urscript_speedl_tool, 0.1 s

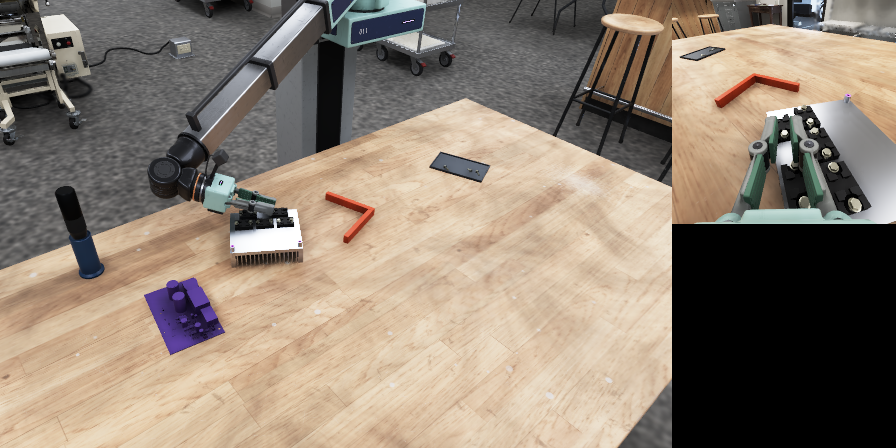R -124 658 915, 97 24 -6, -5 -2 -100, 13. Base. Camera 723, 3 61 79, 100 -4 0

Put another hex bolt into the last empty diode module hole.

speedl(in_tool([0.100, -0.034, 0.024, 0.09, -0.19, -0.02]), a=5)
rq_move(220)
set_base([0.000, 0.000, 0.00])
